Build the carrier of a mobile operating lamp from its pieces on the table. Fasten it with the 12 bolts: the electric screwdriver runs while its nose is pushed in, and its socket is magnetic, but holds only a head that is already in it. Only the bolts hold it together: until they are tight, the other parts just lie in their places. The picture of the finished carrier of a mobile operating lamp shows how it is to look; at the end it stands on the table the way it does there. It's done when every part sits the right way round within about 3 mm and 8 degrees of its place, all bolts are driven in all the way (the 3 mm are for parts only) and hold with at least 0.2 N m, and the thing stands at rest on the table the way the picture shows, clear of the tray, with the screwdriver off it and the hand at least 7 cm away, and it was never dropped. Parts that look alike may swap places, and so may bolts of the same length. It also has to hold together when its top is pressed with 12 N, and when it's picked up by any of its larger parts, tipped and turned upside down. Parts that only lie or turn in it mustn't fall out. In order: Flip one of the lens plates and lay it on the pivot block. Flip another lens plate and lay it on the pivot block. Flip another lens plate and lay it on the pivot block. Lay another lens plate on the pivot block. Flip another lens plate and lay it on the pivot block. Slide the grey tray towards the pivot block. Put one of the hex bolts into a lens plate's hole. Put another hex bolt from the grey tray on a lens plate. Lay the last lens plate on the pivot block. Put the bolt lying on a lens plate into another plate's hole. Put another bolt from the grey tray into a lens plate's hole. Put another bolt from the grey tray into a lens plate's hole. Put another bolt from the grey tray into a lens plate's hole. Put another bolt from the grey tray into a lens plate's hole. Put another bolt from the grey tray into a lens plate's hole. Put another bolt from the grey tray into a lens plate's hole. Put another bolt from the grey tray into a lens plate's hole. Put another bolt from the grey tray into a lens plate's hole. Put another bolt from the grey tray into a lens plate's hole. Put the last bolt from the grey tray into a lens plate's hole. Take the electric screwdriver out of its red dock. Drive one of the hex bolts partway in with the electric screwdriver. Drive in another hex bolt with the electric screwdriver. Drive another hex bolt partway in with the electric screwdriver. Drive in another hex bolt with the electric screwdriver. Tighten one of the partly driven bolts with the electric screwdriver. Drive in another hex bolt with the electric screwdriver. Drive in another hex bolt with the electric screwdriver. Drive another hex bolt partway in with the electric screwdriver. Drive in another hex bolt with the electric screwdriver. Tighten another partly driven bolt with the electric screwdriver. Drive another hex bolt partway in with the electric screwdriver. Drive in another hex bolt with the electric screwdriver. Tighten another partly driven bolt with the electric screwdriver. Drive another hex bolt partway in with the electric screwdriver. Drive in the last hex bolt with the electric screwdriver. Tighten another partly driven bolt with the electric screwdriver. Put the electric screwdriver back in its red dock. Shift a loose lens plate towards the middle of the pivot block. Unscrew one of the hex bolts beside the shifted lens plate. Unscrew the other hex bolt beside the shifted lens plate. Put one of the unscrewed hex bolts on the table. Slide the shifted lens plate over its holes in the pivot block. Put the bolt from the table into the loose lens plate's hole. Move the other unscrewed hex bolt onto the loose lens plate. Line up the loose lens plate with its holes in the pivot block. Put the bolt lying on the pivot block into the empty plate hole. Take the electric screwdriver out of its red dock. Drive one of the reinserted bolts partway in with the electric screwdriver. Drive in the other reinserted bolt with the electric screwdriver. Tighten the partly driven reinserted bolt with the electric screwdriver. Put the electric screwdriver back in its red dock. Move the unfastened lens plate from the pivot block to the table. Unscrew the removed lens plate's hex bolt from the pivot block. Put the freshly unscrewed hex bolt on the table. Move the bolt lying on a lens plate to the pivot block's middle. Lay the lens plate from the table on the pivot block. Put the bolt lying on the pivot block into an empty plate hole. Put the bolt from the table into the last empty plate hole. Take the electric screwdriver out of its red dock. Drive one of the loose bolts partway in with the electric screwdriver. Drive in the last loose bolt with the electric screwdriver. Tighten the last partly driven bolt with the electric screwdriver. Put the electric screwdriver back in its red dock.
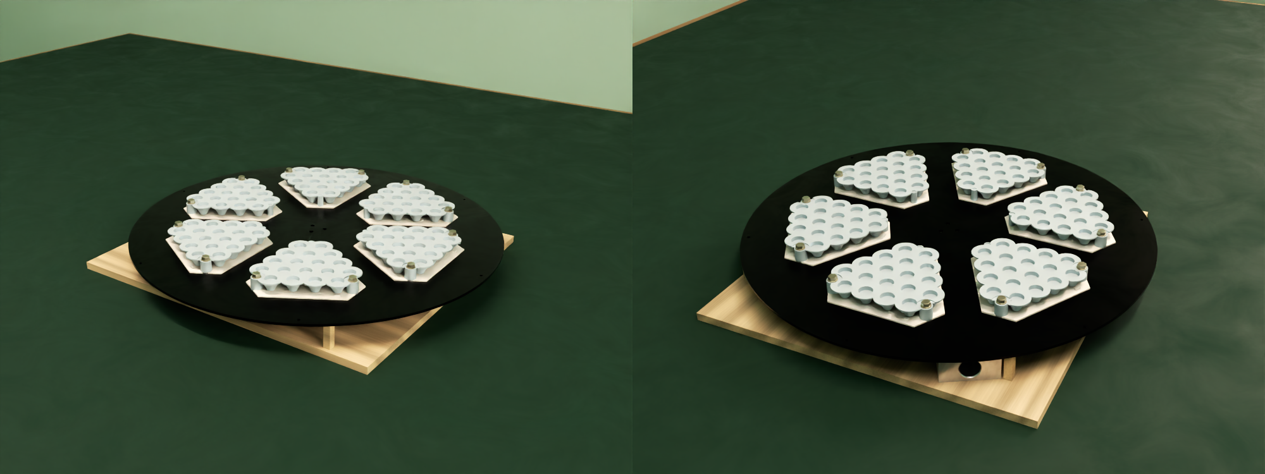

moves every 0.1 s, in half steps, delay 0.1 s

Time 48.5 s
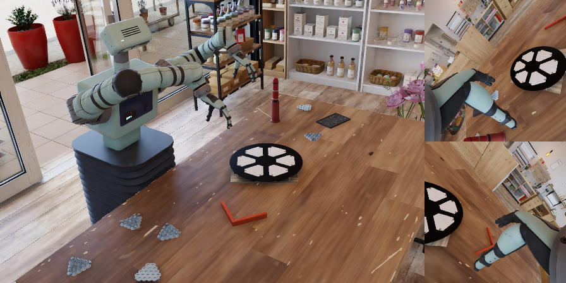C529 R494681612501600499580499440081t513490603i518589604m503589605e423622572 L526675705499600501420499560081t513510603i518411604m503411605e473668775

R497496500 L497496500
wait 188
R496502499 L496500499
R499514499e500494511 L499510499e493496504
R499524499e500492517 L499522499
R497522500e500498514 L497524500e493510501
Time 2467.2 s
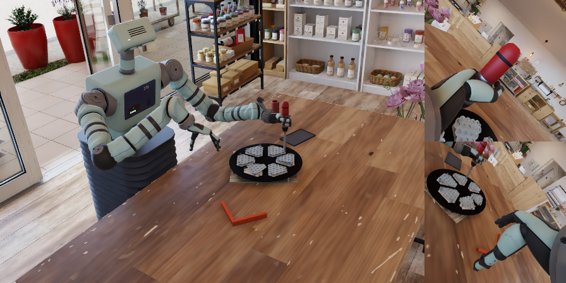C529 R478700599502600500600498495081t513489603i518587605m503589605e394687569 L565711650504501400401491496000t529447586i517470558m505470557e486731739

L497486500
L496482501
L496482501
L496484501501500499500
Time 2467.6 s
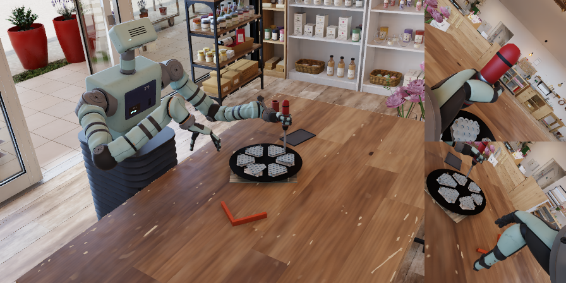C529 R478700599502600500600498496081t513489603i518587605m503589605e394686569 L565709650503500400400491497000t529447586i517470558m505470557e487730739

L496486501
L497488500i502492489
hold
hold
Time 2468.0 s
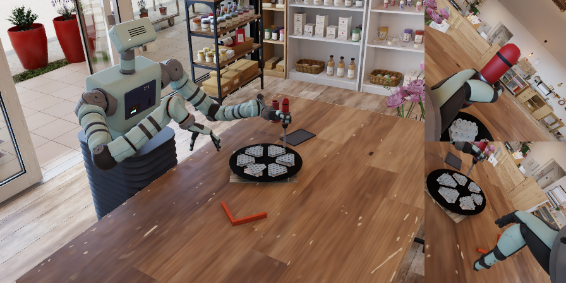C529 R478700599502600500600498496081t513489603i518587605m503589605e394686569 L565707650503500400400491497000t529447586i517470558m505470557e487730739

hold
hold
Li501492489
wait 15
Li501492489
hold
hold
hold
hold
hold
Lm499492491
hold
Lm500492491
hold
hold
hold
hold
hold
hold
hold
hold
hold
hold
hold
Lm501492491
hold
hold
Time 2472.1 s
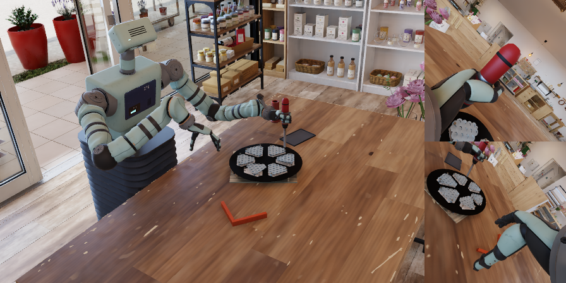C529 R478700599502600500600498495081t513489603i518587605m503589605e394686569 L565707650503500400400491497000t529447586i517470558m505470557e487730739

hold
hold
hold
hold
hold
Lm500492491
hold
hold
hold
hold
hold
hold
hold
hold
hold
hold
hold
hold
hold
hold
hold
hold
hold
hold
hold
hold
hold
hold
hold
hold
hold
hold
hold
hold
hold
hold
hold
Li502492488
hold
hold
hold
hold
hold
Li501492489
hold
hold
Lm499492491
hold
hold
Lm500492491
hold
Lm501492491
hold
hold
hold
hold
hold
hold
hold
hold
hold
hold
Li501492489
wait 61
L496492501
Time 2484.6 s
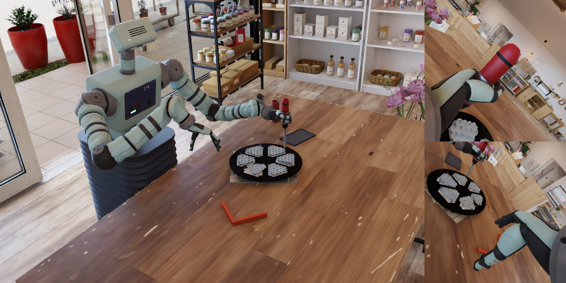C529 R478700599502600500600498495081t513489603i518587605m503589605e394686569 L565707650503500400400491497000t529447586i517470558m505470557e487730739

L493488501
L479488501500502500500
L456488504500504500500m500492492
L436490509501508499500
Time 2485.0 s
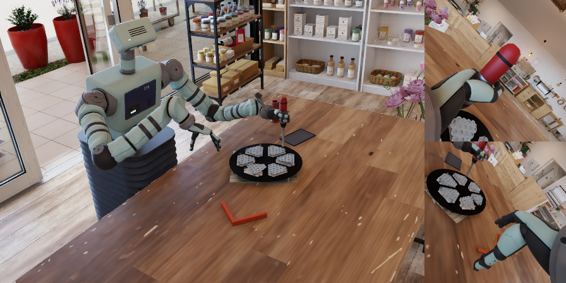C529 R479700599502600500600498496081t513489603i518587605m503589605e394686569 L560706651502500400400491498000t529447586i517470558m505470557e484732739

L422490512501510499500
L416490512500510500500e467518529
L416492512500510500500
L415494510500512500500
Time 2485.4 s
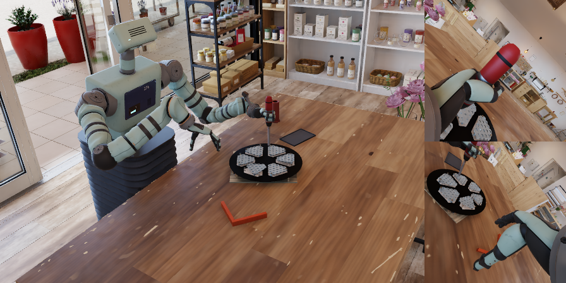C529 R478700599502600500600498496081t513489603i518587605m503589605e394686569 L542705653496500400401491504000t529447586i517470558m504470557e476737745

L415492510501512499500
L421492510501512499500
L426496513500510500500i502492490
L443500511500508500500
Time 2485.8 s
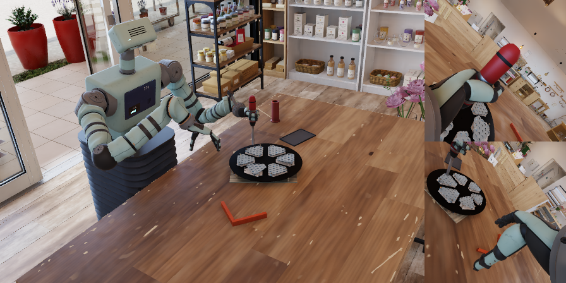C529 R478700599502600500600498496081t513489603i518587605m503589605e394686569 L525704656489500401401491511000t529447586i517470558m504470557e467740751

L467502504m501492491
L487502501
hold
Li501492489
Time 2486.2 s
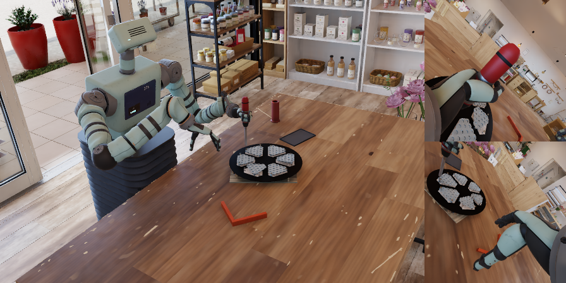C529 R478700599502600500600498495081t513489603i518587605m503589605e394687569 L521705656487500401401491513000t529447586i517469558m505470557e464741752

L497496500500502500500m500492491
hold
hold
L499496501501500499500
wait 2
